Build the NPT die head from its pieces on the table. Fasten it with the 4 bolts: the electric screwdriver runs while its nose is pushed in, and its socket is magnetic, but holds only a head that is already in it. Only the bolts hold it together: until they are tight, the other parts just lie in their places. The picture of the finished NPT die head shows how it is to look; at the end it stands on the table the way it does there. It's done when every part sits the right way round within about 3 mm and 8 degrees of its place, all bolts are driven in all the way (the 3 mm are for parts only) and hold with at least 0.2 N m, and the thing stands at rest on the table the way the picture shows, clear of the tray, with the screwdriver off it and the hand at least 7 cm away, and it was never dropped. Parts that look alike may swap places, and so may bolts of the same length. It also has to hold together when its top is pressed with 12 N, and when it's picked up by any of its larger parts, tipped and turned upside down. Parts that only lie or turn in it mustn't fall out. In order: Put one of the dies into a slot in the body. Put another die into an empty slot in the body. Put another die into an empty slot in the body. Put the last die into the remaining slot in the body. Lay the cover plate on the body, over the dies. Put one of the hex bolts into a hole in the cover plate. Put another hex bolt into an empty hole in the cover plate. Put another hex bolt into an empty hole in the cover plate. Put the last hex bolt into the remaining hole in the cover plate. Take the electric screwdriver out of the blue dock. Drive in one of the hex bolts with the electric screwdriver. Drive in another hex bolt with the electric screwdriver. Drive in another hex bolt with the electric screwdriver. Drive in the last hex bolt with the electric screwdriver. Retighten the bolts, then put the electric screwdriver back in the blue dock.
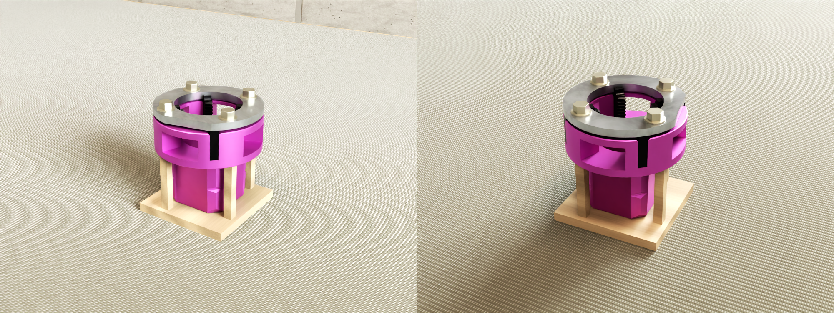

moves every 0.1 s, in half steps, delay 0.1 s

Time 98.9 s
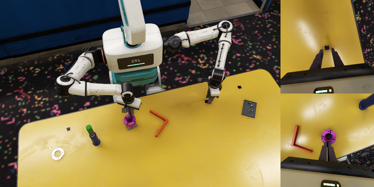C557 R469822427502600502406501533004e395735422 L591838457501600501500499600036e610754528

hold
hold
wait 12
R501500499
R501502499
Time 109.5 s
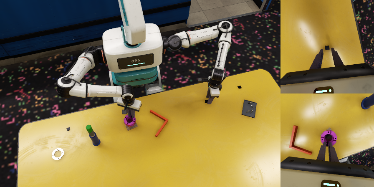C557 R469826427503600502406502533012e396737421 L591839457501600501500499600036e610755528

L500516503500498500500
L500516500
L501514499
L500510500
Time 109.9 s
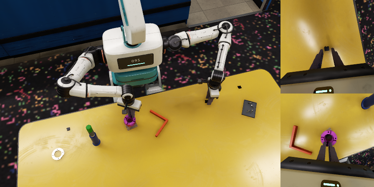C557 R469826427503600502406502533012e396737421 L591842457501600501499499600036e610755528

L499506501
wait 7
L499502501500500500481
hold
hold
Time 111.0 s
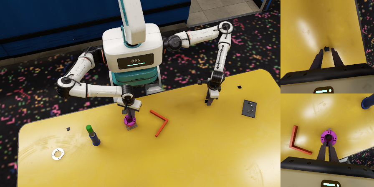C557 R469826427503600502406502533012e396737421 L591843457502600501500499600036e610755528

hold
hold
L500502500
hold
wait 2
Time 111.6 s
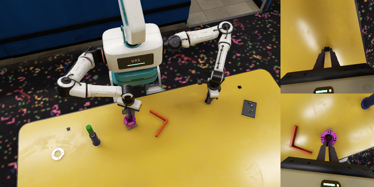C557 R469826427503600502406502533012e396737421 L591843457501600501500499600021e610755528

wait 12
R500494500 L500496500
R500482500500498500510 L499486499
R506464497500488500500 L497470497
R513448495500478500500 L491460498500500503500
R524434495499462501500 L476456491499498510500
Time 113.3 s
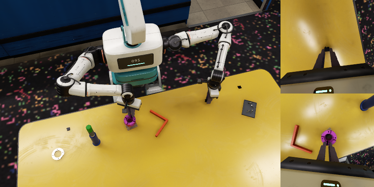C557 R470821426503600502404502529018e395736422 L591840457501600501500499600021e610755528

R534424493497446500500 L458458486495496517500
R535428492500442500500e530478506 L437470480493496526500
R529438492500446500500 L418480474490494532500
R522460493499456501500 L407486468492494536500
